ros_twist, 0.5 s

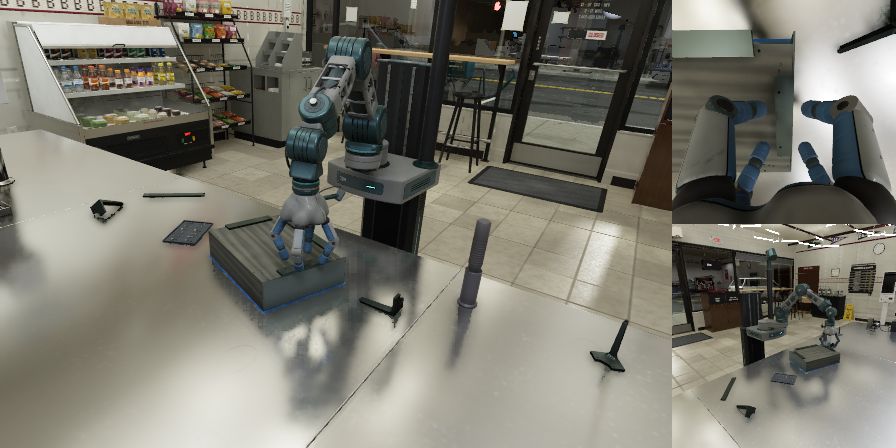R 620 197 868, 0 0 -100, 88 47 0, 68, tips 0 -43 158, 44 0 158, 0 43 157, -43 0 158. Base. Camera 1308 776 1358, -74 -53 -41, -60 80 5

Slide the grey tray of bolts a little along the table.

twist: {linear: {x: -0.001, y: -0.001, z: 0.067}, angular: {x: 0.00, y: 0.00, z: 0.00}}
gripper: {position: 0.069}
thumb: {thumb_x: 0.000, thumb_y: 0.000, thumb_z: 0.000}
index: {index_x: 0.000, index_y: 0.000, index_z: 0.000}
middle: {middle_x: 0.000, middle_y: 0.000, middle_z: 0.000}
ring: {ring_x: 0.000, ring_y: 0.000, ring_z: 0.000}
cmd_vel: {linear: {x: 0.000, y: 0.000}, angular: {z: 0.000}}
